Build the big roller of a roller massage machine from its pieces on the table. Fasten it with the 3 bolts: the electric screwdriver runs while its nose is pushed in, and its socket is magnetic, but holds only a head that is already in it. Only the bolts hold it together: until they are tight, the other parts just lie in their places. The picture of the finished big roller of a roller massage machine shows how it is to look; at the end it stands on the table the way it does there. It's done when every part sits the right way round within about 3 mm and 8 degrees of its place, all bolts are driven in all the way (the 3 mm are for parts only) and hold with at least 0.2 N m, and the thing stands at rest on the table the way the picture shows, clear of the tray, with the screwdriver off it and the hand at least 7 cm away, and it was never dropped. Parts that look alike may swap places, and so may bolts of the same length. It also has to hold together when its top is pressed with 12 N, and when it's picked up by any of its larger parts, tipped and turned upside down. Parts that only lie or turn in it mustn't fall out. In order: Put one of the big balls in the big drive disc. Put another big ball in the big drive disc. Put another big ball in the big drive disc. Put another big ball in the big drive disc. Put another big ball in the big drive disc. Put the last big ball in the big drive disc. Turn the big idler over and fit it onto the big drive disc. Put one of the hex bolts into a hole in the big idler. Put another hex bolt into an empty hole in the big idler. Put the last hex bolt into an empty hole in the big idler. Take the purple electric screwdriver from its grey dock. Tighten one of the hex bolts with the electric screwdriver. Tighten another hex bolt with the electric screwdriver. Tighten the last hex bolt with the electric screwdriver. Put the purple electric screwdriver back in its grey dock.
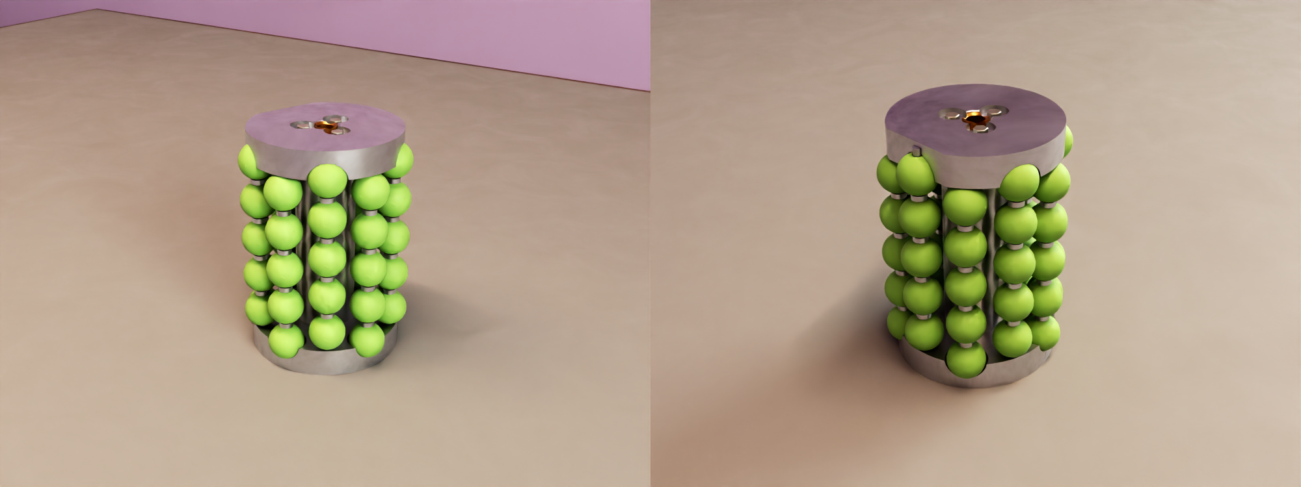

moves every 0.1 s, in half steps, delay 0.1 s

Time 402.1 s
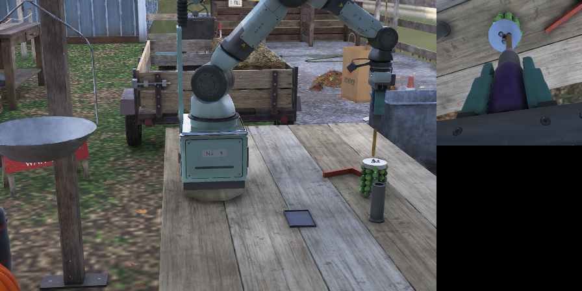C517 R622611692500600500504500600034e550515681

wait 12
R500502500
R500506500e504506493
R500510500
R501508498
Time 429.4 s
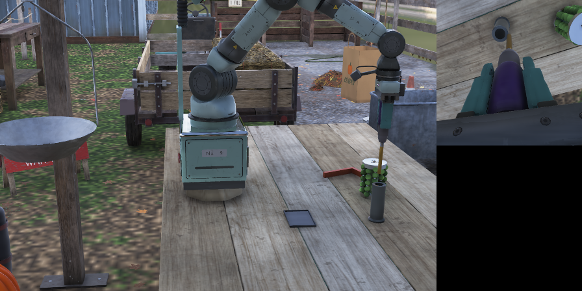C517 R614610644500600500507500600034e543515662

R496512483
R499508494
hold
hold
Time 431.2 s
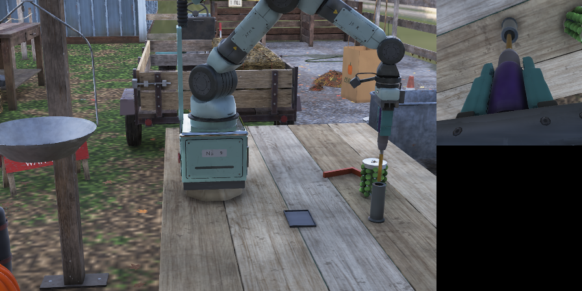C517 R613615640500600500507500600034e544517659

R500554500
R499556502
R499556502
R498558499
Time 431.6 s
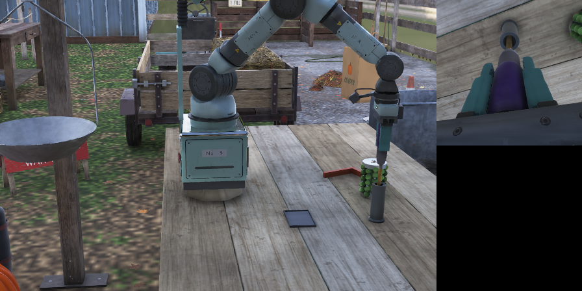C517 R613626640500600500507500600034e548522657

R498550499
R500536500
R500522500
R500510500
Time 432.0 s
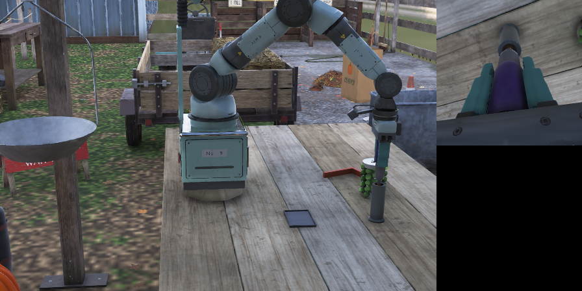C517 R613637640500600500507500600034e552527655

hold
hold
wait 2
R500500500
R500504500
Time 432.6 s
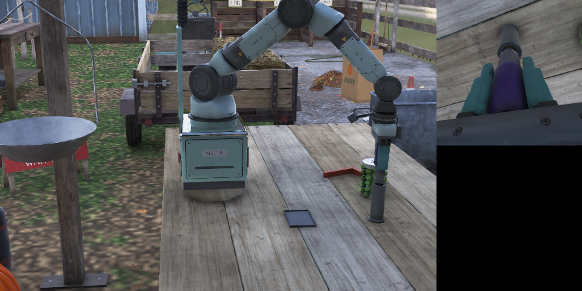C517 R613639640500600500507500600034e553527655

R500506500
R500504500
R500502500
R500502500
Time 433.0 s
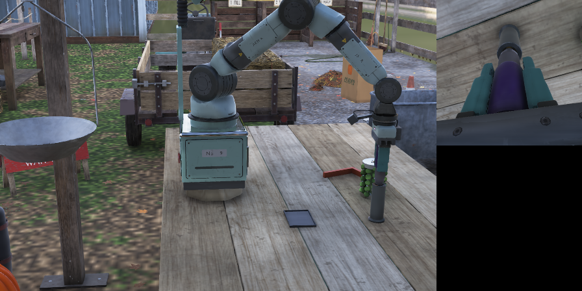C517 R613640640500600500507500600034e553528655

R500504500
R500504500
R500504500
R500506500
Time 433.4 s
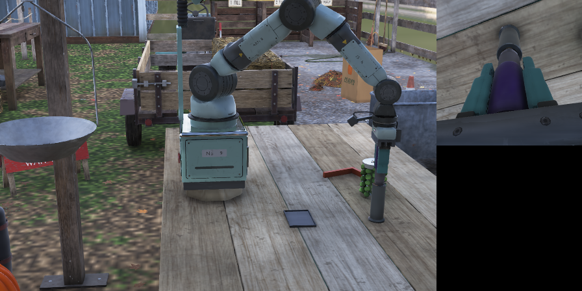C517 R613641640500600500507500600034e554529655

R500508500
R500508500
R500504500
R500498500
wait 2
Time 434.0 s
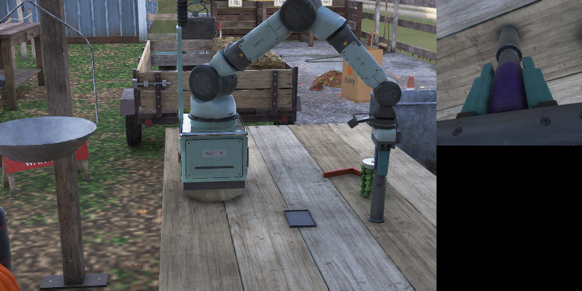C517 R613643640500600500507500600034e554529654

hold
hold
hold
R500500500500500500517
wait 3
R500498500
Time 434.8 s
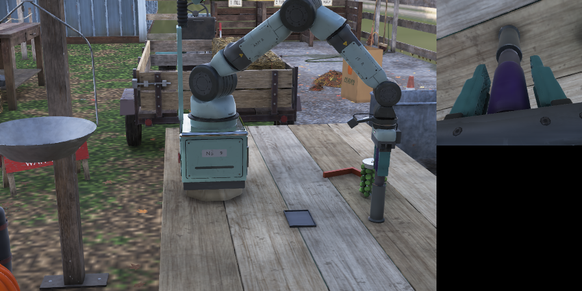C517 R613643640500600500507500600051e554529654

R500486500
R500472500
R500452500
R500438500
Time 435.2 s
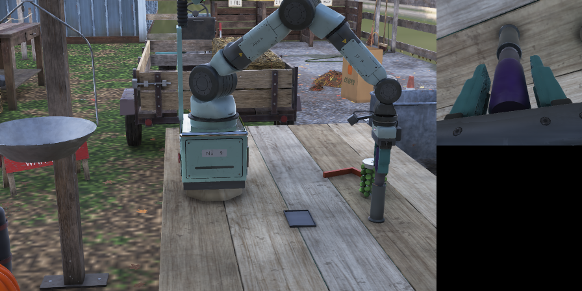C517 R613640640500600500507500600051e553528655

R500428500
R500428500
R500434500
R500444500
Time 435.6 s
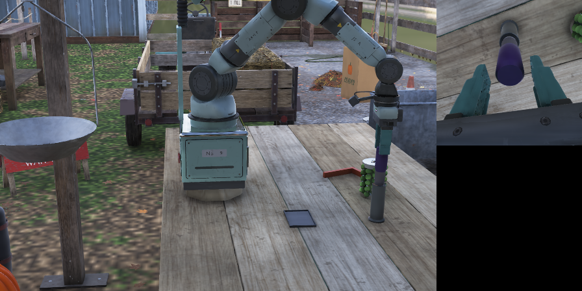C517 R613625640500600500507500600051e548521658

R500460500
R501476498
R500490500
R500498500
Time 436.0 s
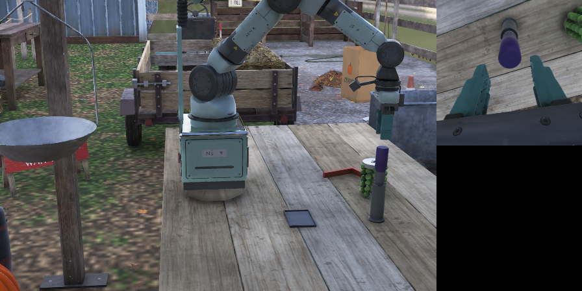C517 R613616640500600500507500600051e544517659

hold
hold
hold
hold
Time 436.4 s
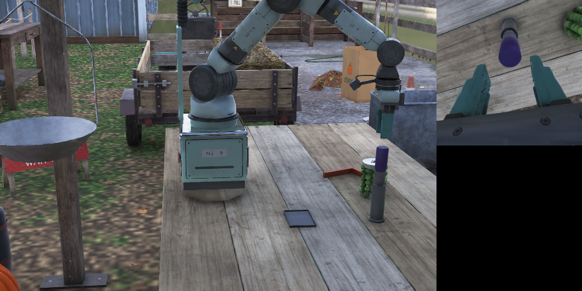C517 R613615640500600500507500600051e544517659

hold
hold
hold
hold
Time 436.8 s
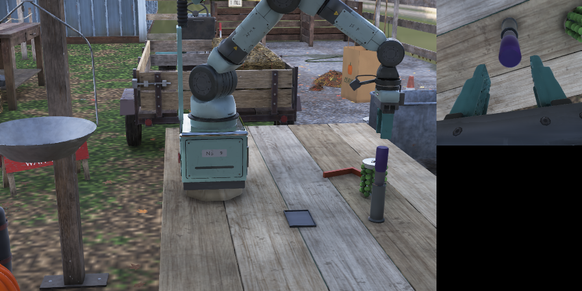C517 R613615640500600500507500600051e544517659

done
